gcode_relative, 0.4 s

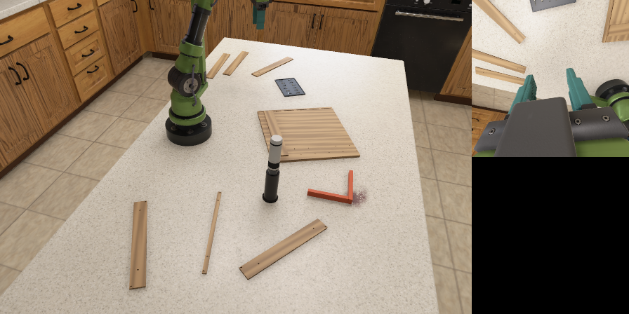R 147 405 285, 0 0 -100, 49 -87 0, 51. Camera 465 -930 772, -22 72 -66, 95 30 1

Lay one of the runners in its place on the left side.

G91 G1 X-56.3 Y29.2 Z-60.7 A-0.1 B0.0 C18.7 S51.2
